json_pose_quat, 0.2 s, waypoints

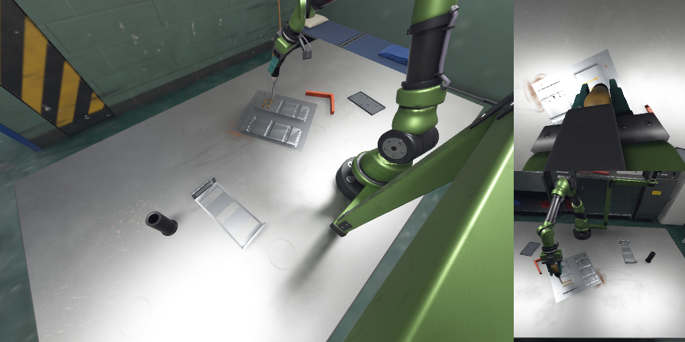R 527 -79 162, 41 8 -91, 22 -97 2, 37. Camera 31 455 531, 39 -35 -85, -66 -75 0
{"arm": {"position": [0.527, -0.079, 0.162], "rotation": [0.016, -0.971, -0.112, -0.211], "gripper": 0.037}}

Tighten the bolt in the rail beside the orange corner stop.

{"arm": {"position": [0.527, -0.079, 0.174], "gripper": 0.028}}
